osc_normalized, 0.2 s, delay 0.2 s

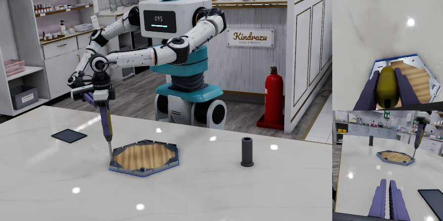R 361 -260 93, 17 96 -23, 98 -17 0, 8. L 619 164 146, 0 0 -100, -72 -70 0, 34. Base. Camera 1464 1359 721, -66 -68 -34, -70 71 -7

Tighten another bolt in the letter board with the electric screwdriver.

[0.000, 0.000, 0.000, 0.000, 0.000, 0.000, 0.86, 0.006, -0.003, -0.013, 0.000, 0.000, 0.000, 0.63, 0.000, 0.000, 0.000]
